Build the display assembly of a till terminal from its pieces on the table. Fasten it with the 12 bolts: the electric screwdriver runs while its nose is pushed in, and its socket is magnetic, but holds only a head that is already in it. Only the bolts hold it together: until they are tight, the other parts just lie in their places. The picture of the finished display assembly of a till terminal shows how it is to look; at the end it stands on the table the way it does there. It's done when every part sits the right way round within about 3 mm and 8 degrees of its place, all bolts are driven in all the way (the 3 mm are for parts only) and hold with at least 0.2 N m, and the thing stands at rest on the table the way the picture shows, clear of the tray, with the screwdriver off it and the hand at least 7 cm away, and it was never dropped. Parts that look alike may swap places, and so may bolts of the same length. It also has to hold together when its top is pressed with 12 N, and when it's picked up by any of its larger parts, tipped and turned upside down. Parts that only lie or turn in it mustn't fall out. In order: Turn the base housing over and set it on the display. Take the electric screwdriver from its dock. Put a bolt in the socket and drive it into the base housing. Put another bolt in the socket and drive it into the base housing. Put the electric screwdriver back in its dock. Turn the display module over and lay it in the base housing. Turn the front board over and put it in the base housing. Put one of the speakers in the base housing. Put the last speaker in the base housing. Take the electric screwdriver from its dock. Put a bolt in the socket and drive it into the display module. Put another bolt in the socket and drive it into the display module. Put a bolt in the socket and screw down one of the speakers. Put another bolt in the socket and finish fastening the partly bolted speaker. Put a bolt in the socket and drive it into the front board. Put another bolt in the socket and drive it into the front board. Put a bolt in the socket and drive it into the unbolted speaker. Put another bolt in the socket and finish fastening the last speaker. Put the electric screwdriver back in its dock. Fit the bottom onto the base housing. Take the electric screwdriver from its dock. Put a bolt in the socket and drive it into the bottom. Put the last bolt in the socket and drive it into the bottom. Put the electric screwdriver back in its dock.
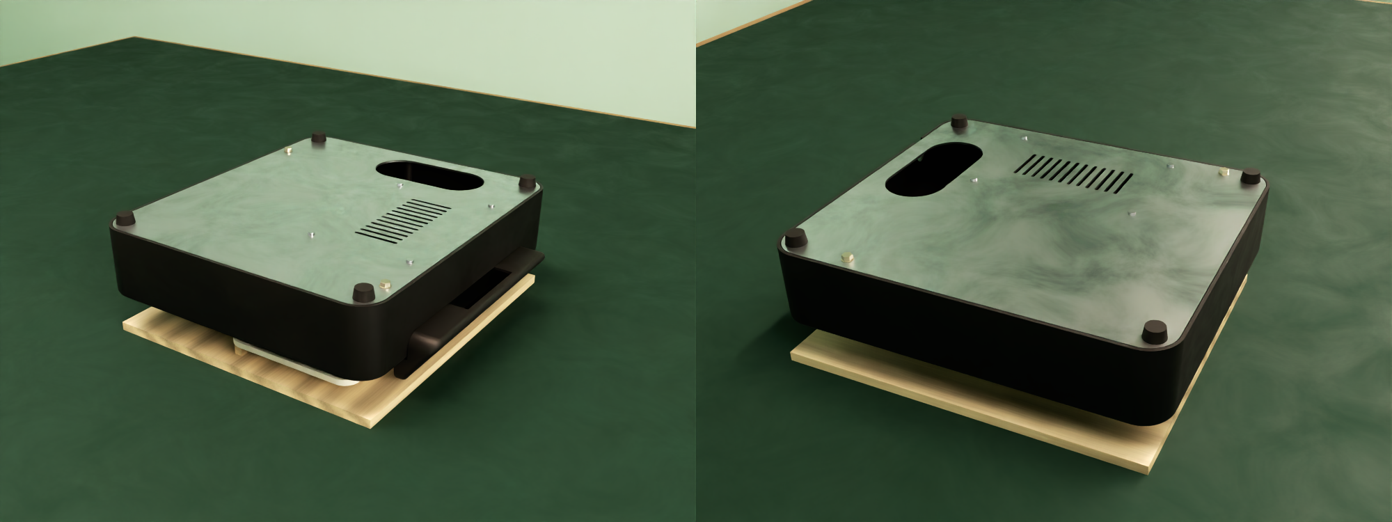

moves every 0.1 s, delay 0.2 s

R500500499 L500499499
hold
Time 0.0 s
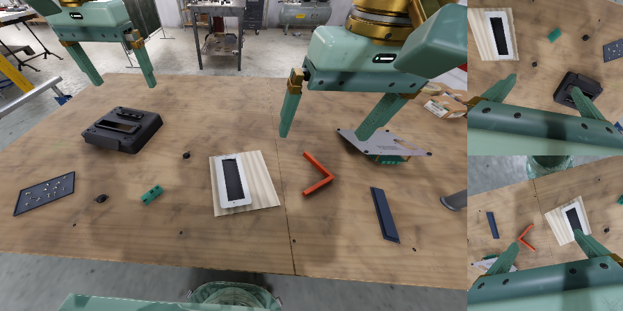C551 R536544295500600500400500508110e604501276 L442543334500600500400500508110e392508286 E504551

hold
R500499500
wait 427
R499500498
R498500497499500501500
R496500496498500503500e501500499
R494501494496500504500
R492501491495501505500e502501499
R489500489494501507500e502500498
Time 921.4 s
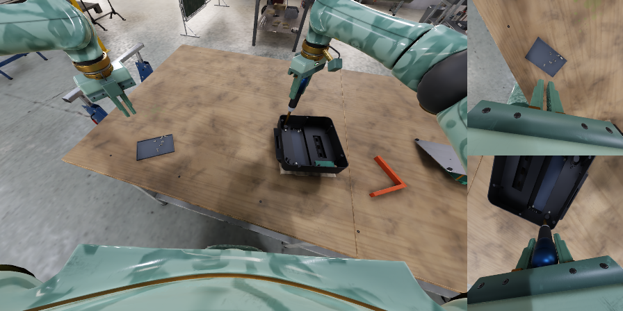C558 R556589368500600500418500443035e586535302 L421586342500600499576500565008e382520283 E503558

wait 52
L501502500500501500500
L502507499499502499500
L502516498496505498500
L503528496493509496500
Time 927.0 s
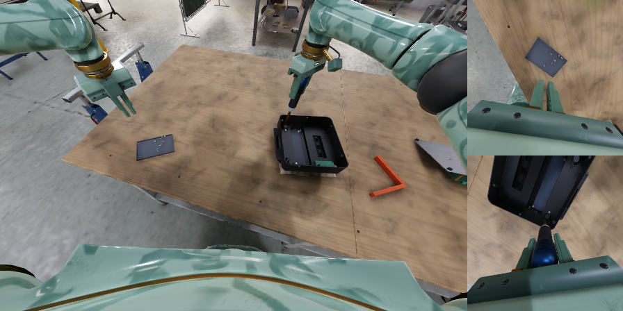C558 R556589368500600500418500443035e586535302 L421586342500600499577501564008e382520283 E503558

L506538493491513494500
L507545491490515494500
L507548491490515494500
L506549492491513494500e512525514
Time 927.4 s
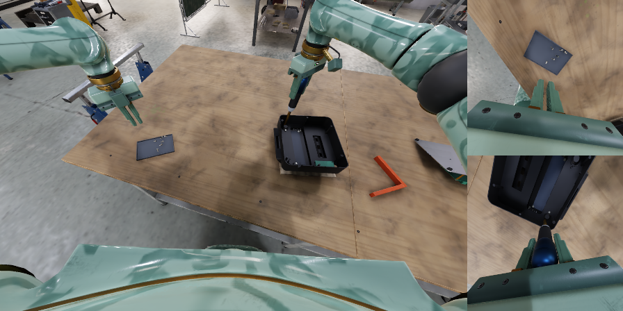C558 R556589368500600500418500443035e586535302 L423597340505599489584502554008e383526286 E503558

L504547495494510496500
L501541498497506498500
L499532500499503499500
L498521501
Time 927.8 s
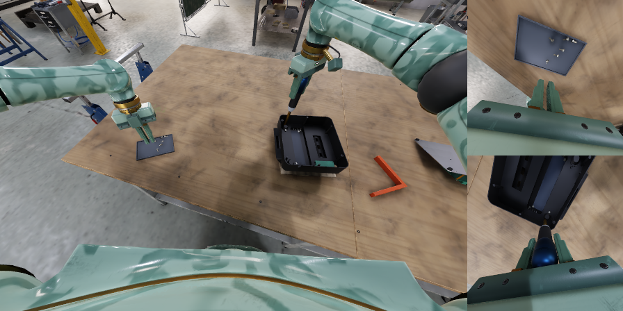C558 R556589368500600500418500443035e586534302 L425618337509596475593501537008e388536292 E503558

L499511501
hold
hold
hold
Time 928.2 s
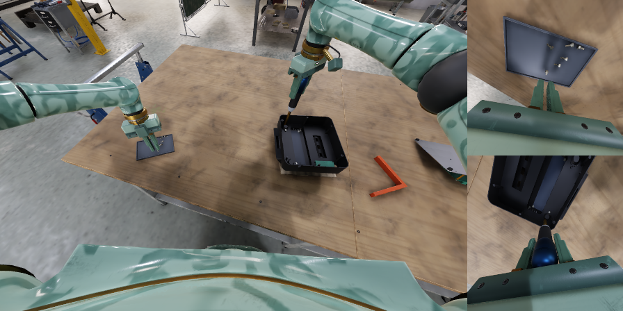C558 R556589368500600500418500443035e586534302 L425628337509596473594500534008e390543294 E503558

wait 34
L500501500
L500503500
L500505500
L500505500
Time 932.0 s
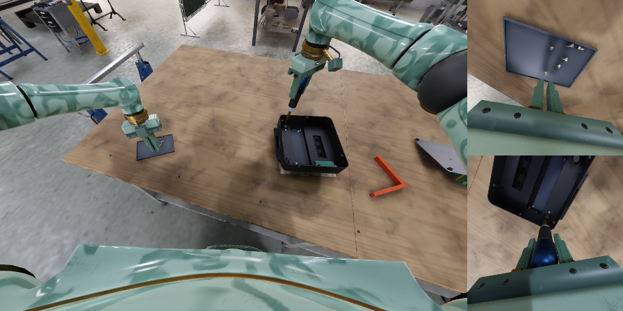C558 R556589368500600500418500443035e586534302 L425628337509596474594500534008e390543294 E503558

L500506500
L500506501
L500506501
L500506500
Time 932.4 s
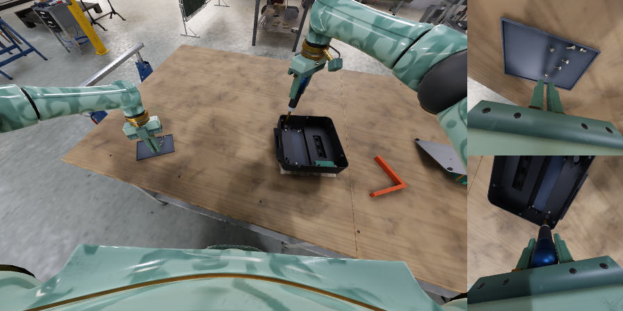C558 R556589368500600500418500443035e586534302 L425630337509596474594500534008e391544294 E503558

L500506499
L500504500
L500502500
hold
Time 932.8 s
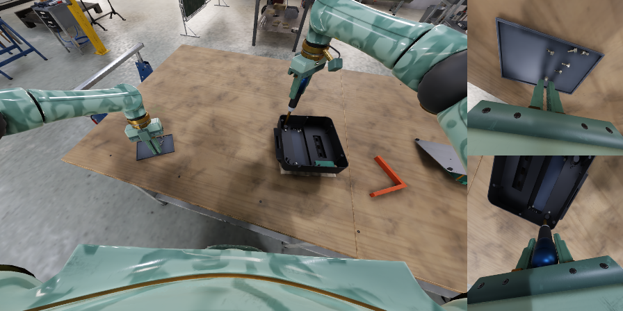C558 R556589368500600500418500443035e586534302 L424633337509596474594500534008e391546294 E503558

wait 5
L500501500499500500497
hold
L499501500500500500504
hold
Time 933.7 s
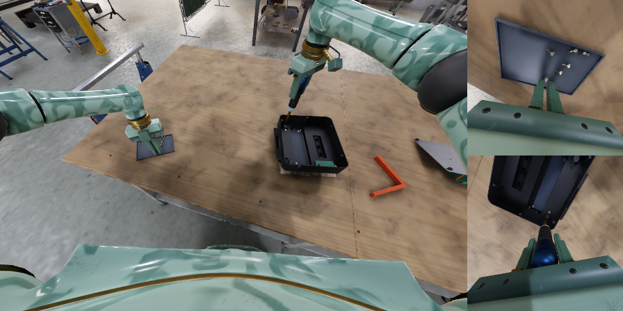C558 R556589368500600500418500443035e586535302 L425633337509596473594500534002e392546294 E503558

hold
hold
hold
hold
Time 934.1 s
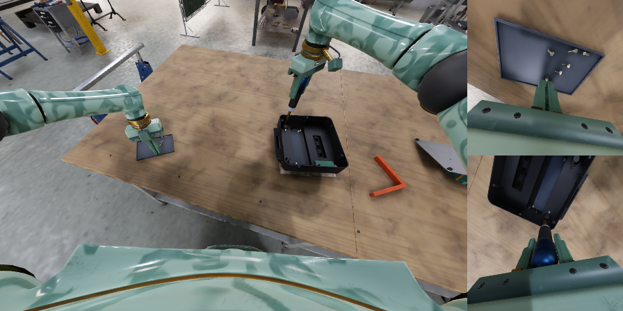C558 R556589368500600500418500443035e586535302 L424633337510596473594500534003e391546294 E503558

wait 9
L500501500500500500495
hold
hold
hold
hold
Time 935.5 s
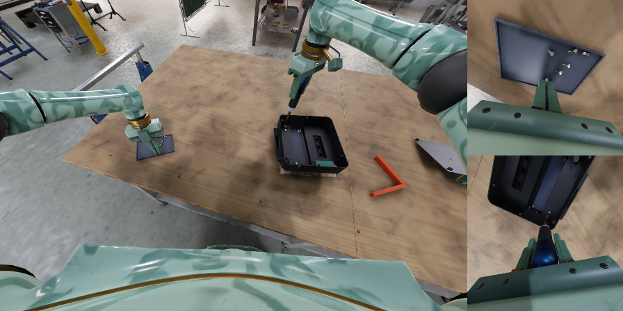C558 R556589368500600500418500443035e586535302 L424633337510596474594500534002e391546294 E503558

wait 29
L500500501
L500497501
L500490501
L503480501501500500500e497486499
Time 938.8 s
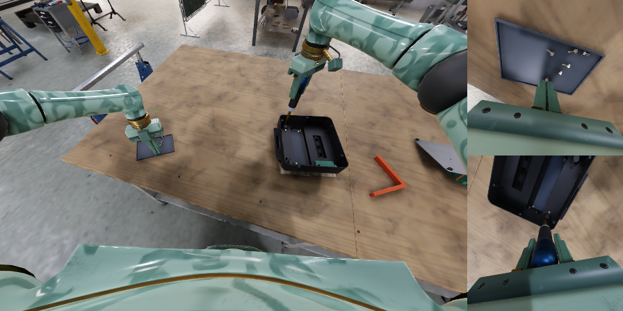C558 R556589368500600500418500443035e586534302 L424633337510596473594500534002e391546294 E503558

L511474501502502498500
L521473501505505494500
L532478500509508491500
L544485500513511488500
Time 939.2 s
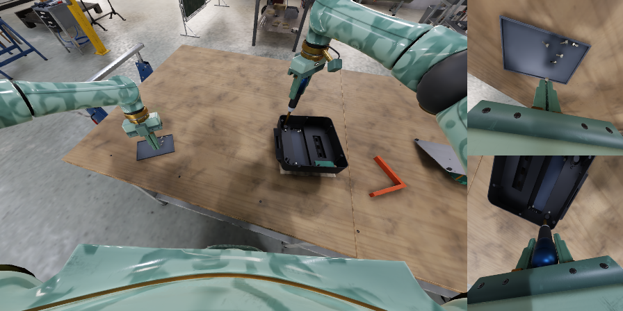C558 R556589368500600500418500443035e585535302 L427625338511596476595497532002e390542294 E503558

L553490500516513486500e495502496
L557493500517514484500
L558493500517514484500
L556493501518514485500
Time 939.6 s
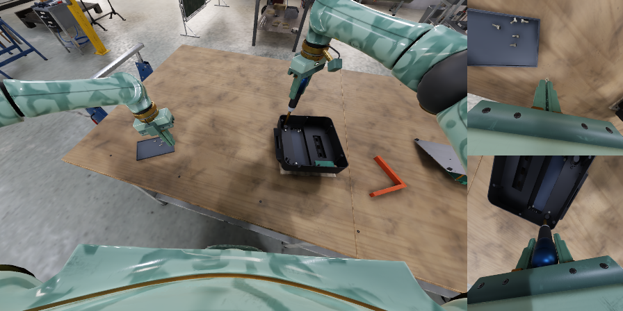C558 R556589368500600500418500443035e586534302 L447618337525596492596476513002e387540291 E503558

L555492501520513487500e505510503
L554493501521512488500
L554495502522512489500
L554496502523512490500
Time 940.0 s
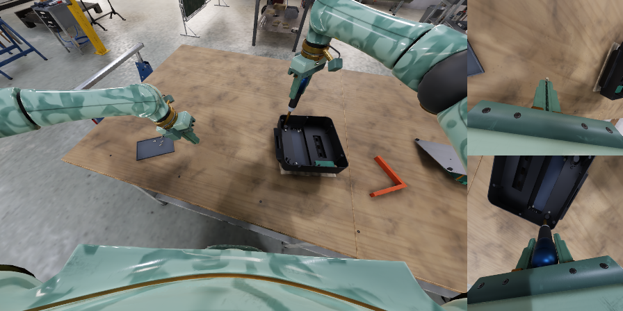C558 R556589368500600500418500443035e586535302 L470615337544589510589458485002e389544292 E503558

L554494501523511490500
L555493500524510491500
L555493499524510492500
L556492500525508493500
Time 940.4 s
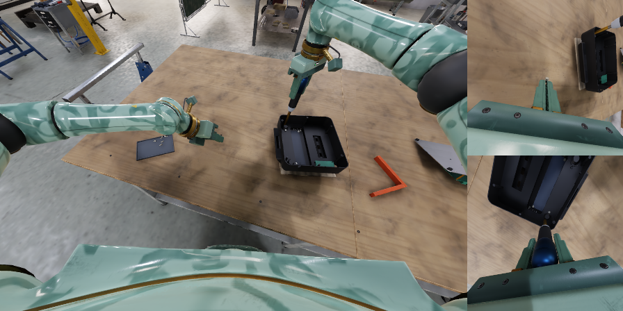C558 R556589368500600500418500443035e586535302 L493613338559575528578455456002e394551295 E503558

L557491500526507493500
L557491499527505494500
L555492498527504495500
L552492498526503496500
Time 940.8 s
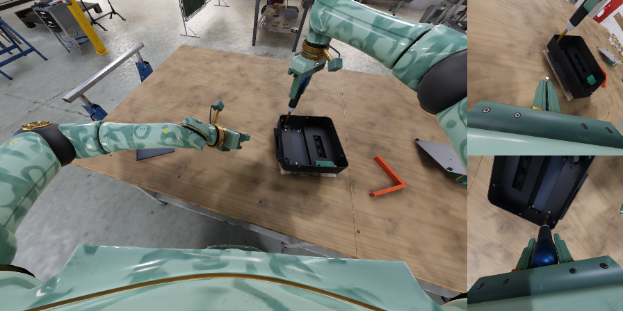C558 R556589368500600500418500443035e586535302 L517609337570556544567469432002e406566298 E503558

L549494499525503497500
L544500503521503497500
L537507506515502497500
L525513507509501499500
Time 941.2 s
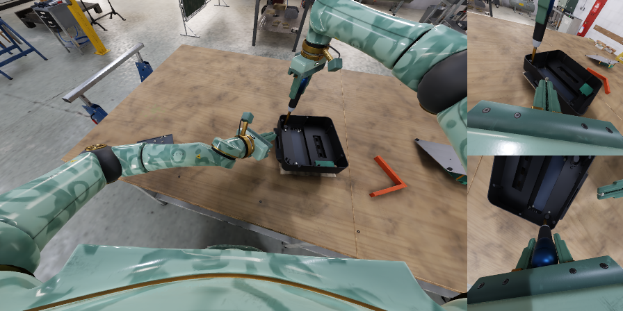C558 R556589368500600500418500443035e586535302 L538606337576533556562493422002e423582295 E503558

L514516505
L505513503501500500500
L501508501
hold
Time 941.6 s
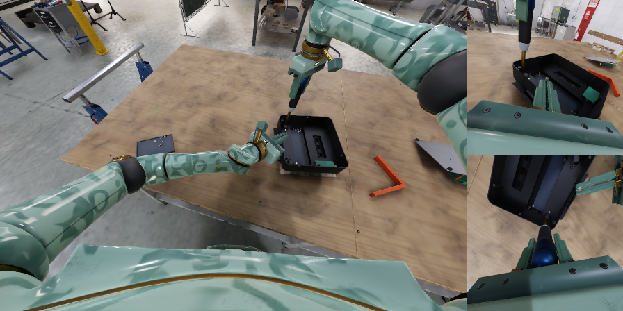C558 R556589368500600500418500443035e586535302 L548611339577525558560501420002e435588292 E503558

hold
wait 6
L500502500
L500505500
L500506500
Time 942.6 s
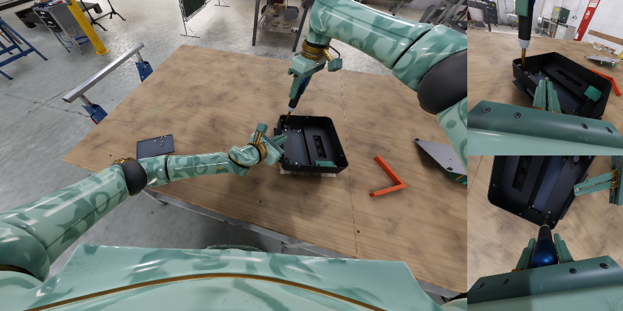C558 R556589368500600500418500443035e586535302 L548612339577525559560501420002e435590291 E503558

hold
hold
L500505500
hold
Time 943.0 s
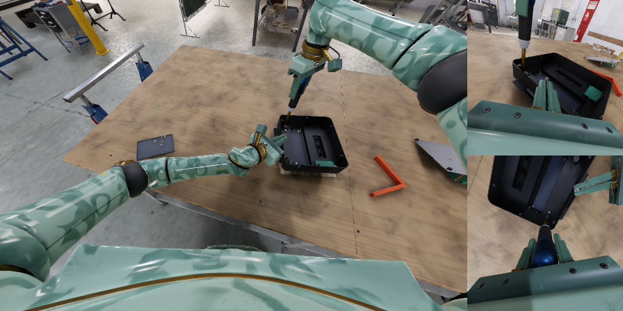C558 R556589368500600500418500443035e586535302 L548612339577523559560501420002e436591290 E503558

hold
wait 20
R501505499
R501503499
R501500499
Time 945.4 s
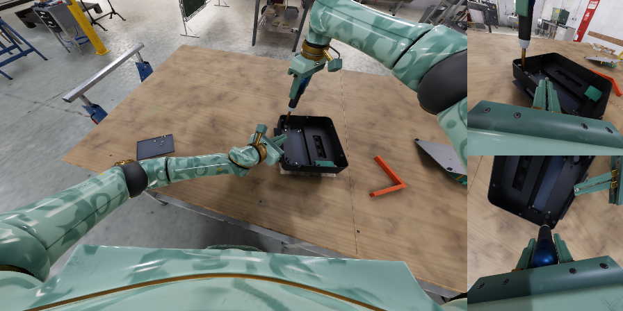C558 R556589368500600500418500443035e586535302 L548612339577524559560501420002e435590290 E503558

R500496499
R499492499 L500504500
R500483499
R499472498 L499502499
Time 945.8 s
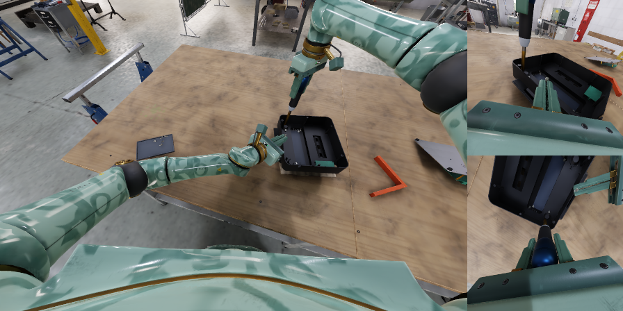C558 R556588368500600500418500443035e586534301 L548612339577524559560501420002e435590290 E503558

R496468494 L496497497
R492468488 L491490494
R483472478 L483486490498501502500
R475479468 L476488485497502505500
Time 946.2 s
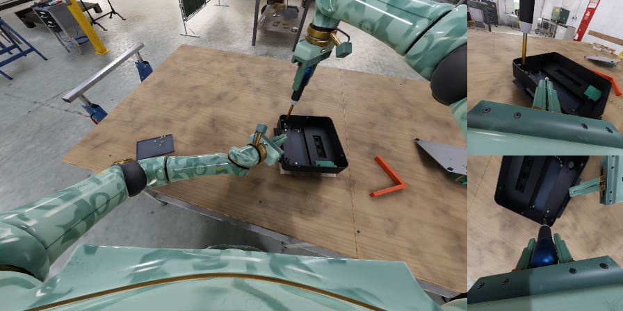C558 R555578366499600500418499443035e586529301 L547612338577525559560501420002e434590290 E503558

R470485462 L468498483495504508500
R468488459 L465508484492505511500
R467488457 L470515487492505511500
R468489457 L479516491493505509500
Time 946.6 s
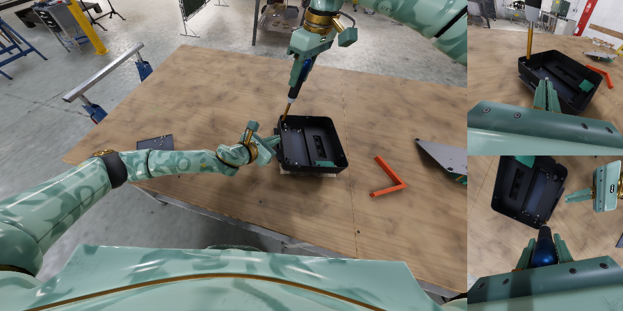C558 R546569355500600500418500443035e591522298 L537608333577532555558501419002e423583294 E503558

R472493462 L491513496495503506500
R477499469 L500508500497502504500
R484505479 L503504502
R491508487 L502502501
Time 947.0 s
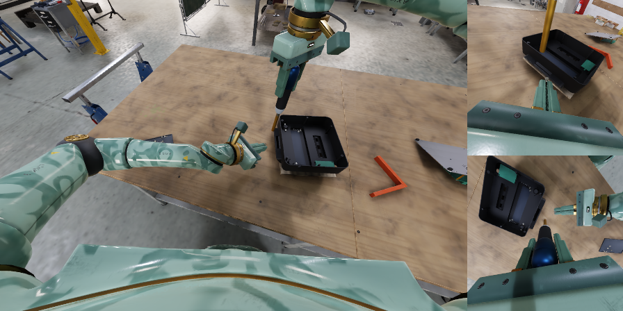C558 R533565338500600500418500443035e592516296 L528614329575547547553500415002e416575297 E503558

R496509493
R499507497 L500500500
hold
R501500499
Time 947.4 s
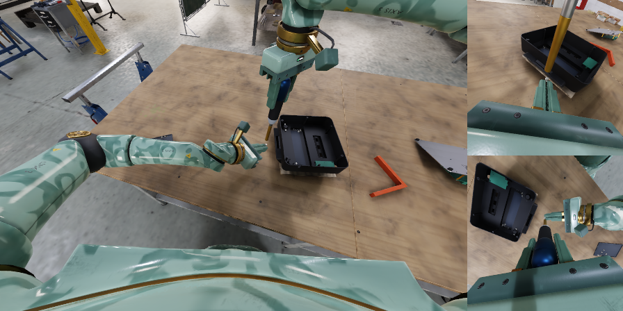C558 R529569332500600499418499443035e592516296 L529615330575549545552500415002e417574298 E503558

hold
hold
hold
hold
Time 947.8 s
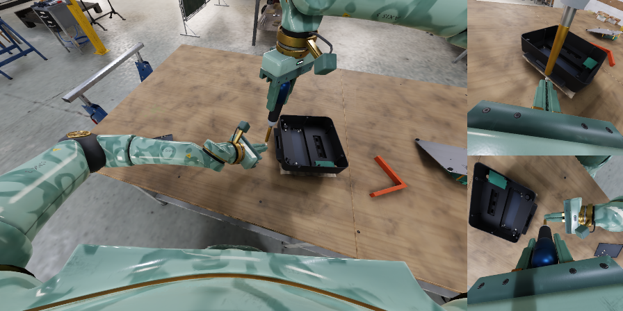C558 R529570332500600499418499443035e592517296 L529615330575549545552500415002e417574298 E503558

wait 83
R500499499
R500501499
R501503499
R501504499
R501504498
R500503498
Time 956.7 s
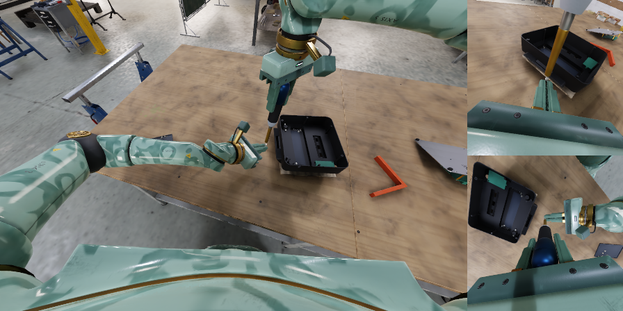C558 R529571331500600499418499443035e592518296 L529615330575549545552500415002e417574298 E503558

R499502499
R499500499
L500499499
hold
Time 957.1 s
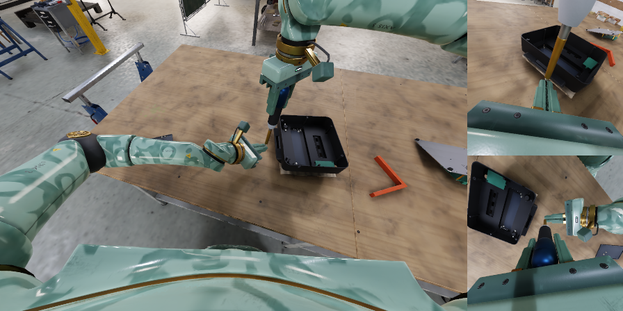C558 R529573331500600499418499443035e593519296 L529615330575549545552500415002e417574298 E503558

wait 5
R500499499
R501500500500499500500
R501500499500488500500
R500500499500475500500 L500499500
R500500499500467500500
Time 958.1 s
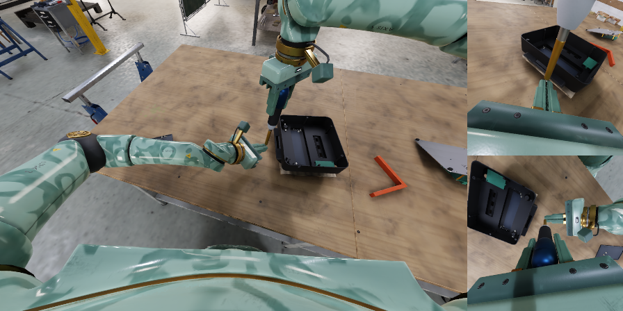C558 R529573331500600499419499441035e593519296 L529615330575549545552500415002e417574298 E503558

R499500500500465500500
R499500499500465500500
R501500499500466501500
R500500499500465501500
